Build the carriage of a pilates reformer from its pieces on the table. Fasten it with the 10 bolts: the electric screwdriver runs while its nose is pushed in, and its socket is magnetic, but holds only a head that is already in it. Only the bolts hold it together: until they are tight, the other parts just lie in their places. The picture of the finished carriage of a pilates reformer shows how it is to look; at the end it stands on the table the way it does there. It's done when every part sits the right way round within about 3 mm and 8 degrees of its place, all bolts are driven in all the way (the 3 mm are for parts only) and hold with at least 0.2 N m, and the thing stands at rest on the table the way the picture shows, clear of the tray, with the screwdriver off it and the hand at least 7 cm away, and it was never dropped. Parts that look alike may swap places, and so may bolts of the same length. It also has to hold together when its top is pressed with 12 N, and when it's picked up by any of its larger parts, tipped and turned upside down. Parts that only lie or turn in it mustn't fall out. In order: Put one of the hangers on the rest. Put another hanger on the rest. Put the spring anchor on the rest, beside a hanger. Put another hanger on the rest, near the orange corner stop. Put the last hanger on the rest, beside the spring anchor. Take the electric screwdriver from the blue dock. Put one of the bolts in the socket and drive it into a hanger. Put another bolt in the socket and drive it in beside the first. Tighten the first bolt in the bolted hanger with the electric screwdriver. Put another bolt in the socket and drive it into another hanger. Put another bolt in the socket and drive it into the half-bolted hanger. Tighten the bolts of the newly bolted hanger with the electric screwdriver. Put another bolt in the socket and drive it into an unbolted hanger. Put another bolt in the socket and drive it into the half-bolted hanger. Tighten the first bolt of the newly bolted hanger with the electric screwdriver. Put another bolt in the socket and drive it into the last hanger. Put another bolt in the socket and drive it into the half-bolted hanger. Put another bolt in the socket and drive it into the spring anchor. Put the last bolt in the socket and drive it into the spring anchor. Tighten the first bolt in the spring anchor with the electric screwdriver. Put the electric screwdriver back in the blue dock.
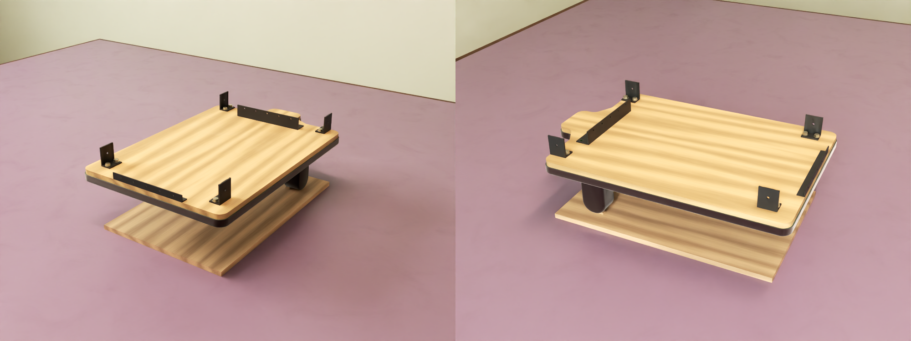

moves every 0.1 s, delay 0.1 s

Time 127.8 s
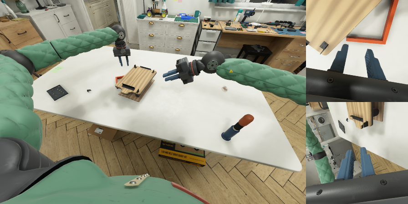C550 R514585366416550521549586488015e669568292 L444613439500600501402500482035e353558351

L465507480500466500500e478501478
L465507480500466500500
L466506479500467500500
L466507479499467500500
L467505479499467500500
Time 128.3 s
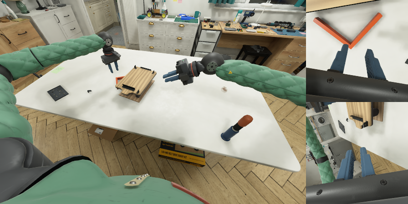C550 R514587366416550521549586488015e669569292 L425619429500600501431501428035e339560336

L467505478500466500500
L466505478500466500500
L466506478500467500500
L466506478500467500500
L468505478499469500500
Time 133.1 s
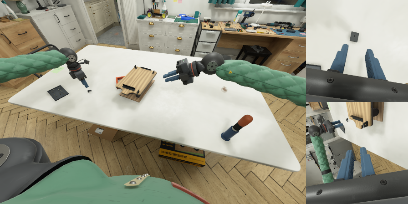C550 R514587367416550521549586488015e670569293 L379630402500600501571501430035e314552295

L496518498
L496522498
L497522499500499500500
L498519499
L499513499500500500500
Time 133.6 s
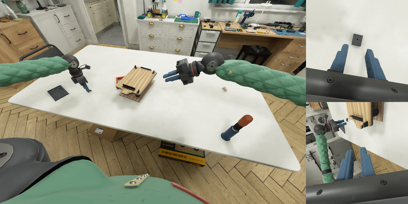C550 R514587367416550521549586488015e670569293 L377639402500600501571501430035e314553296

L500507499
L501503499
L501501498
hold
L501498499
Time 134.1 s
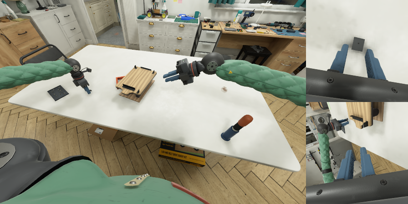C550 R514587366416550521549586488015e670569293 L376645402500600500572500430035e315554297

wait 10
L500498499500500500465
hold
hold
hold
L501498499
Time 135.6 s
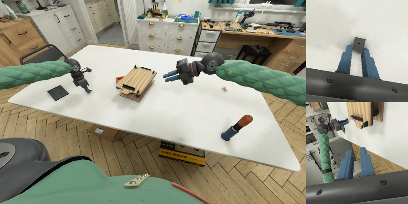C550 R514587367416550521549586488015e670569293 L376645402500600500572500430020e315554297

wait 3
L501496499
L501491499
L504484498500501500500
L509478496500502498500
L518474494499504496500
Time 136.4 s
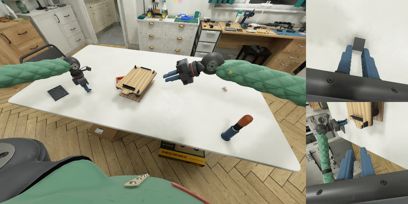C550 R514587366416550521549586488015e670569293 L378641401500600500571500429020e314554296

L528471492499506493500
L538472490499509491500
L546474487499511489500
L549476486499512488500
L550476486499512487500
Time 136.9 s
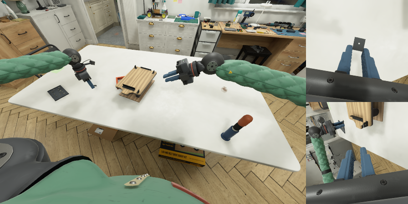C550 R514587367416550521549586488015e670569293 L396627396515599497558489420020e314553296

L551475487499512487500
L553476487500512487500
L554477486501512486500e508504518
L553480486502512485500
L555483485502512485500
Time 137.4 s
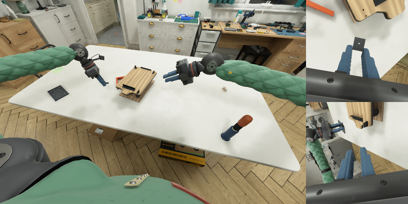C550 R514587367416550521549586488015e670570293 L423616390537593491535478409020e317555302

L556487485503512485500
L557488486504512485500
L555488486504511485500e512510523
L556488485504511484500
L553487486505510484500
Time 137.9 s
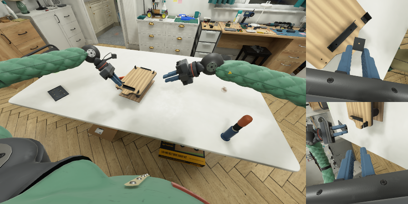C550 R514587367416550521549586488015e669570293 L450610383556582486510477403020e321559311

L551488486505510485500
L550488486506509486500e516514524
R499500499 L548488487506508486500
R496501500 L542489488505507487500
R492503501 L539490488505506488500
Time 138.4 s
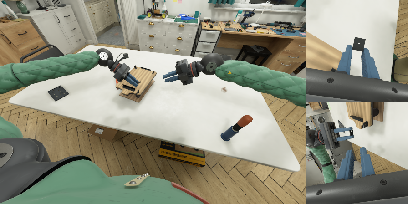C550 R514587367416550521549586488015e669569293 L479604375574564481486488402020e328565321

R488505502 L535491490505504490500e515513519
R487507502 L530492491504504491500
R487508502 L525493492504504493500
R489506502500500500500 L519494494503503494500
R492504500 L513496496502501496500
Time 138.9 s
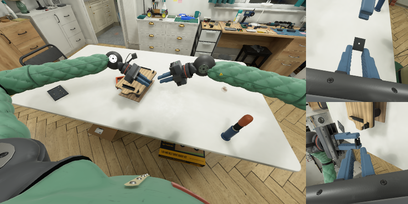C550 R507591368416550521549586487015e665571298 L495599371582553479476499403020e335571329

R495502499 L508498497501501498500
L504498498
hold
hold
hold
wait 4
